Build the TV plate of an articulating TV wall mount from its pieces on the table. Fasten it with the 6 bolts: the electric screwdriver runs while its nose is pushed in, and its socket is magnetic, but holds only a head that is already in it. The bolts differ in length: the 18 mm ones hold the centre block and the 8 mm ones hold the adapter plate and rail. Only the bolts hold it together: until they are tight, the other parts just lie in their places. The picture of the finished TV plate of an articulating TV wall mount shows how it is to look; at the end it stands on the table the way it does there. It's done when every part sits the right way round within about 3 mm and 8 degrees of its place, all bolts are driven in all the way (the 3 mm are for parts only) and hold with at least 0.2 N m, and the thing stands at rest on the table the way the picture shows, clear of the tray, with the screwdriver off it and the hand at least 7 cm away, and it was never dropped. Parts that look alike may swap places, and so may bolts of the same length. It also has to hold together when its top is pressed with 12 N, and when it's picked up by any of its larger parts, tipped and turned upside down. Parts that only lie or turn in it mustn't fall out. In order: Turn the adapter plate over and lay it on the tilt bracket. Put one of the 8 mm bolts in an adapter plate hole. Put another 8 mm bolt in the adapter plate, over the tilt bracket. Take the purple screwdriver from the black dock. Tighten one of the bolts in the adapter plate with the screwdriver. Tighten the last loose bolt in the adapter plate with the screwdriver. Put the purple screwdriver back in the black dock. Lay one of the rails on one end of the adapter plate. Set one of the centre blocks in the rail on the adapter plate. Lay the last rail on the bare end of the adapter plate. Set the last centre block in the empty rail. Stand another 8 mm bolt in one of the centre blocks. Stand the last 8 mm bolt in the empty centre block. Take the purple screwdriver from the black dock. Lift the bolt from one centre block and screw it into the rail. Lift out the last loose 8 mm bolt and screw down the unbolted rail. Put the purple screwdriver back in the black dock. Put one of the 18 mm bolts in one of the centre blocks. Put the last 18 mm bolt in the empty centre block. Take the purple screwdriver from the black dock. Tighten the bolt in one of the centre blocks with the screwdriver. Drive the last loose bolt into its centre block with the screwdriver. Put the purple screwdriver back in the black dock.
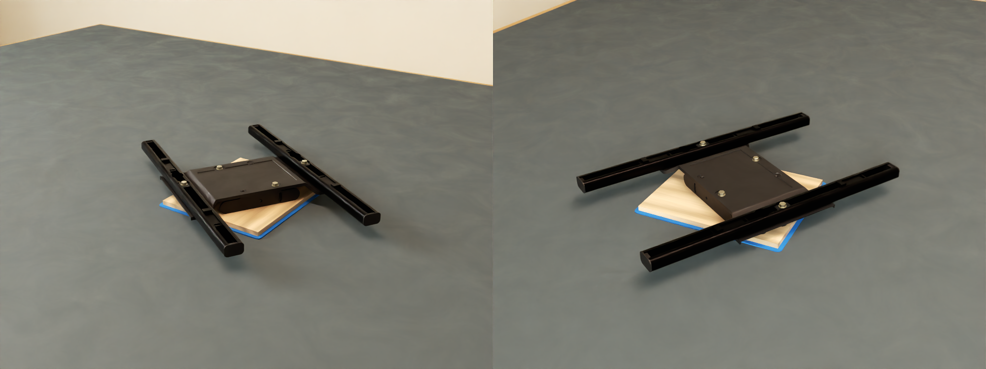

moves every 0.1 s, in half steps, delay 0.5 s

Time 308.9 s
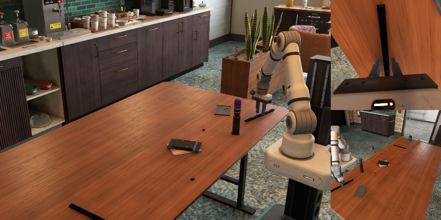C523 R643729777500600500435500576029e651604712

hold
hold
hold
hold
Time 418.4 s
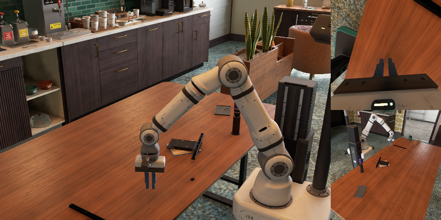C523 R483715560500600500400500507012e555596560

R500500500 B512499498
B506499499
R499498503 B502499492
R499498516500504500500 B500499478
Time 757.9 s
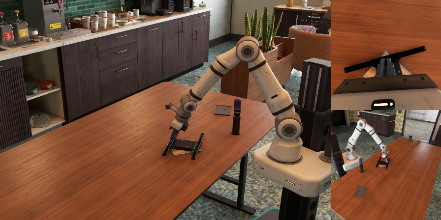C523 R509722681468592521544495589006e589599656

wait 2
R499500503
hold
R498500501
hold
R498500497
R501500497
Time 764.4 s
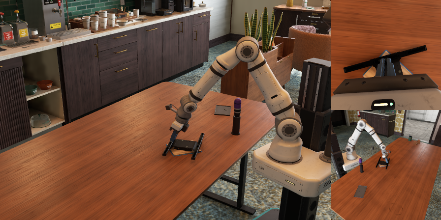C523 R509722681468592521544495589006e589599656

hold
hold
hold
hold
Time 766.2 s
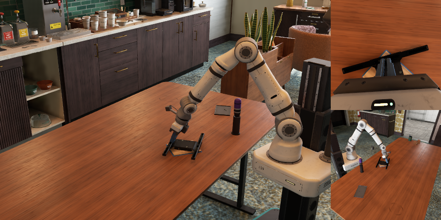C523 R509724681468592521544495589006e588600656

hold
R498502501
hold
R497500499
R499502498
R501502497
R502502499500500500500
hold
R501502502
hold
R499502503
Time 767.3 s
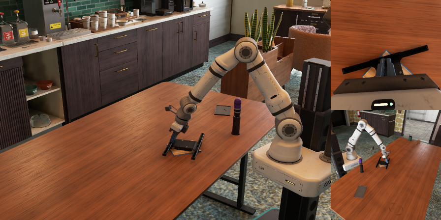C523 R509724681468592521545495589006e588600656

hold
R497500499
hold
R499502498
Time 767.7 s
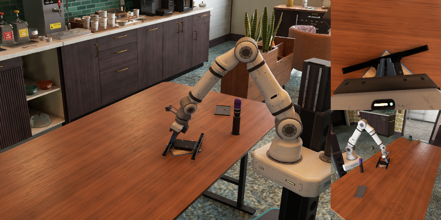C523 R509724681468592521545495589006e588600656

hold
hold
hold
hold
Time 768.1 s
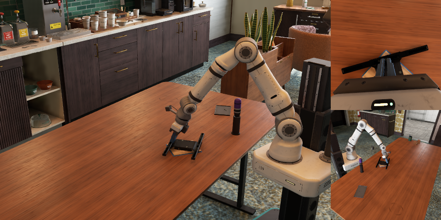C523 R509724681469593521545494589006e587600656

hold
hold
hold
R499502498500500500515
R499502498500500500507
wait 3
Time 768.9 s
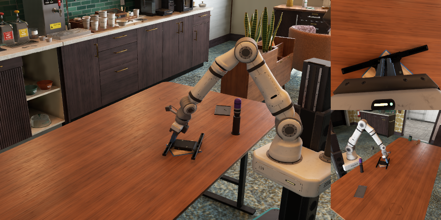C523 R509724681469592522545494589006e587600656

hold
hold
hold
hold
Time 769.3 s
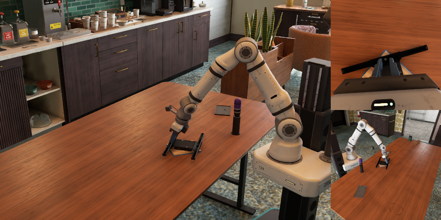C523 R509724681469592522545494589016e587600656

hold
hold
hold
hold
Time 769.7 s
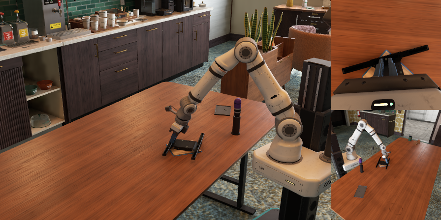C523 R509724681469592521545494589013e587600656

hold
hold
hold
hold
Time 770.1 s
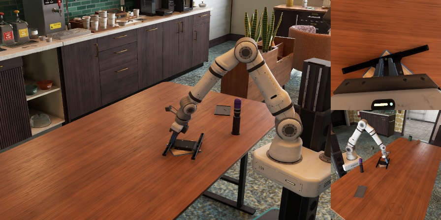C523 R509724681468592521545494589013e587600656

hold
hold
hold
hold
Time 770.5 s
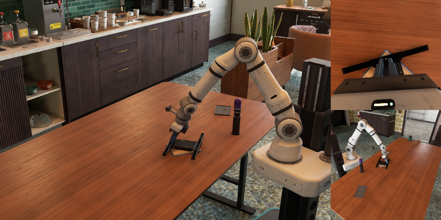C523 R509724681468592521545494589013e587600656

hold
hold
hold
hold
hold
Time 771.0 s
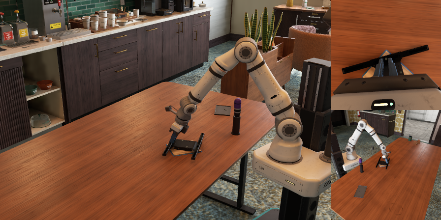C523 R509724681468592521545494589013e587600656

hold
hold
hold
hold
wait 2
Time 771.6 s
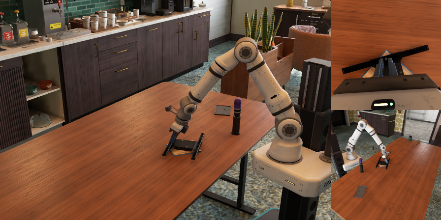C523 R509724681468592521545494589013e587600656

hold
hold
hold
hold
hold
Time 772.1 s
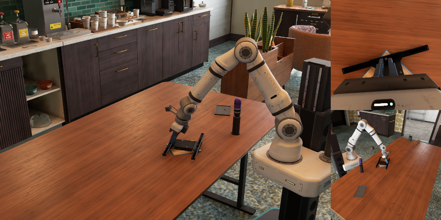C523 R509724681468592521545494589013e587600656

hold
hold
hold
hold
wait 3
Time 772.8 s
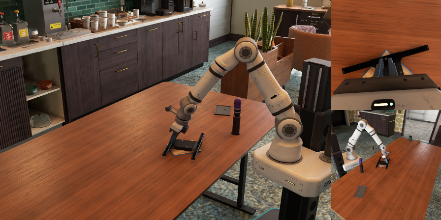C523 R509724681468592521545494589013e587600656

hold
hold
hold
hold
hold
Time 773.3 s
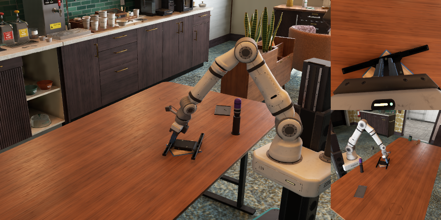C523 R509724681468592521545494589013e587600656

hold
hold
hold
hold
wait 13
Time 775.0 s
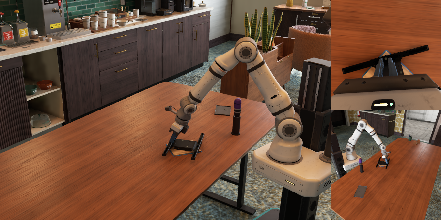C523 R509724681468592521545494589013e587600656

hold
hold
hold
hold
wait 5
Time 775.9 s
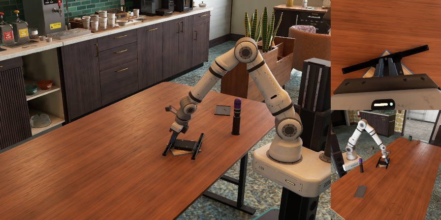C523 R509724681468592521545494589013e587600656

hold
hold
hold
hold
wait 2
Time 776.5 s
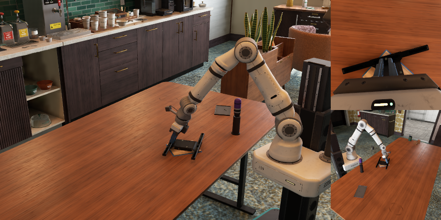C523 R509724681468592521545494589013e587600656

hold
hold
hold
hold
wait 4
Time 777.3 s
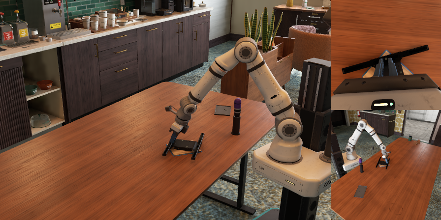C523 R509724681468592521545494589013e587600656

hold
R500494500
R500484500
R500466500
R500446500
R500442500
R500452500
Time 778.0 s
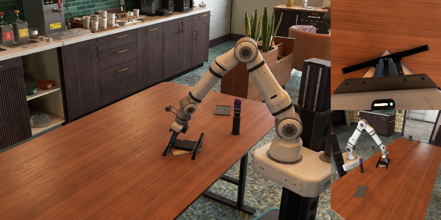C523 R509724681469592521545494589013e587600656

R500472500
R500488500
hold
hold
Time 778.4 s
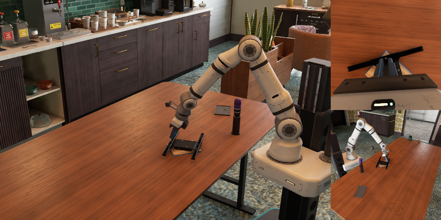C523 R509716681469592522545494589013e591598655

hold
hold
hold
hold
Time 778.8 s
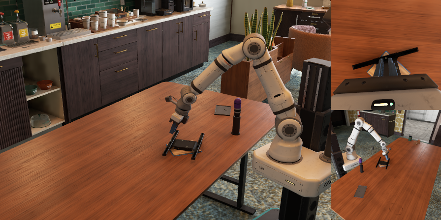C523 R509711681469592522545494589013e595595654

hold
R500502500e488488504
Re481480504
Re475476505
Re475478505
Re475476505
Re473476507
Re473476507
R501500502e475476505
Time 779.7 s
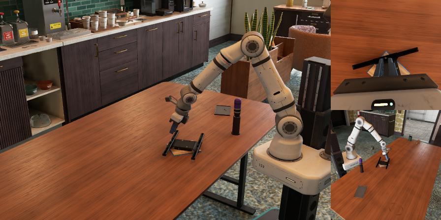C523 R509712681469593522545494589013e592592654

Re477480506
R500498500e481484504
hold
Re491492501
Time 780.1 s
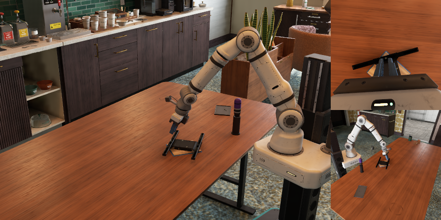C523 R509712681469592522545494589013e587587656

hold
hold
hold
hold
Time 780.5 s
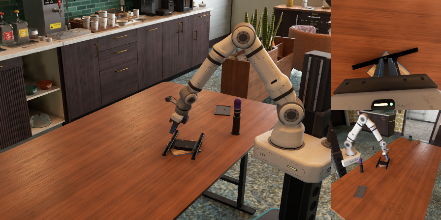C523 R509711681469592522545494589013e583584656

hold
hold
hold
hold
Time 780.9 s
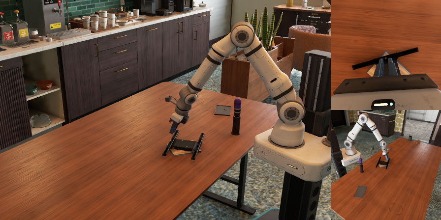C523 R509711681469592522545494589013e583583657

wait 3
R503500505499504498500
R507498510499508498500
R515498519499518498500
R524498532499528498503
R532500543497540499500
R538500551497548499500
R540500555499552498496
R539498556498554497500
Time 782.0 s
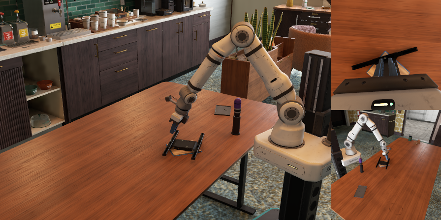C523 R509711682470593522547494588013e583583657

R538498554496554498500
R539498556496554498500
R540498558497554499500
R538498559497552499500
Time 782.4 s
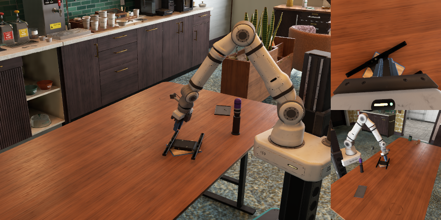C523 R515711689477593527568495574016e584583659

R538498559497552499500
R538498559497554499500
R537500560497554499500
R535500561497552499500
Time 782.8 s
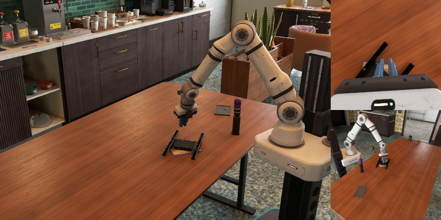C523 R524711700489594532590496543012e585583663

R537500560496552501500
R535498558497552502500
R537498560497554502500
R538500561498554501500
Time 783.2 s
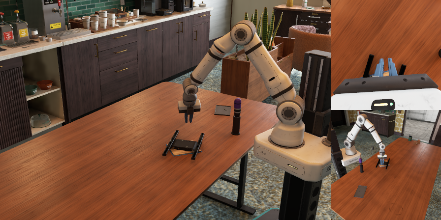C523 R532711712501595531600496507012e586584669

R537500564498552501500
R538502561498552501500
R539506560498552504500
R538510561499552503500
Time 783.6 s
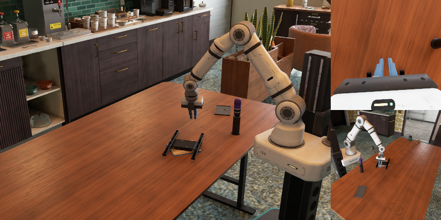C523 R540710725512596525594497466012e587587678

R539510563499552503500
R540512562499554503500
R540512562499554503500
R538512561499552503500
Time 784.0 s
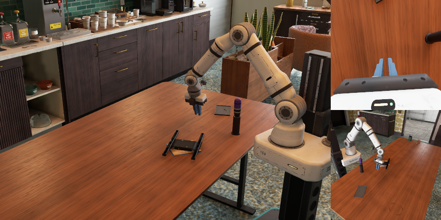C523 R548711738519597517575497434012e589590687

R537514564501552504500
R539514563501552504500
R542512564501554504500
R540510562499552503500
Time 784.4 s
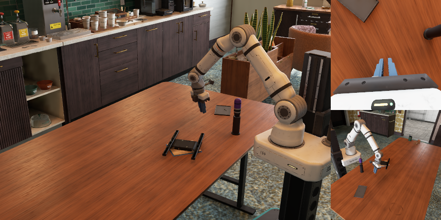C523 R556713750522597509546498411012e591594697

R543512562502552503500
R546512563502552503500
R547514565502554503500
R544514564502554503500
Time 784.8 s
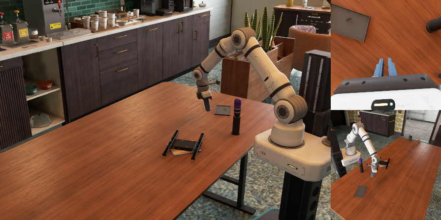C523 R564716763521598500510498401012e595600707

R542514564504552502500
R543514562504552502500
R543514562504552502500
R542514561502552503500
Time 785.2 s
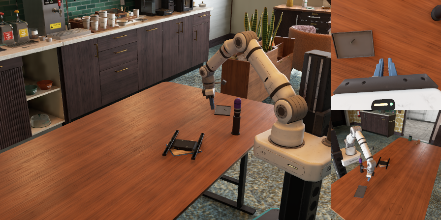C523 R573718776518598494473499404012e601606716

R539514556504548502500
R534512549503544501500
R526512538503534501500
R518516526503522501500
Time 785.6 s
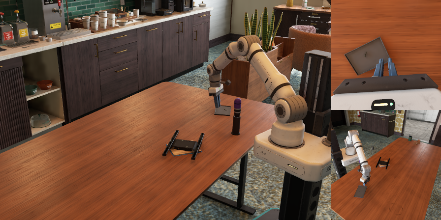C523 R581721787513599490443500418012e605611722

R509520513500512500500
R502518506500504500500
R498512501
R499504498
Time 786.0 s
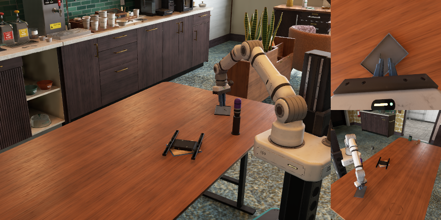C523 R590724799508599488417500444012e612621730

hold
hold
hold
hold
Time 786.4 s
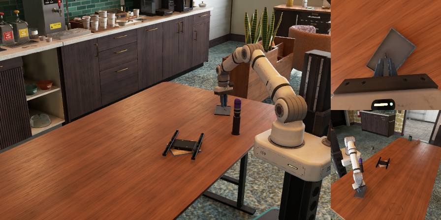C523 R592727802507599488413500451012e613624732

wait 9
R500500500
hold
hold
hold
hold
R500502500
R500504500
R500506500
R502508499500498500500
R502510499
R500510500500498500500
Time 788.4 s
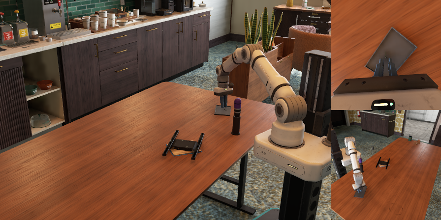C523 R591728802507599488413500451012e612624732

R500510500
R500508500
R500506500
R500504500
